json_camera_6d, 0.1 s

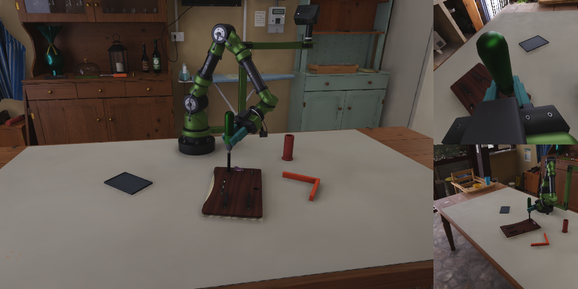R 46 -18 1038, -69 65 -31, -61 -30 74, 32. Camera 507, 0 -93 -36
{"arm": {"position": [0.046, -0.018, 1.038], "rotation": [-0.389, -0.698, -0.601, -0.608, -0.296, 0.737], "gripper": 0.032}}

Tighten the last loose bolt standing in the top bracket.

{"arm": {"position": [0.046, -0.014, 1.040], "rotation": [-0.388, -0.699, -0.600, -0.608, -0.295, 0.737], "gripper": 0.000}}
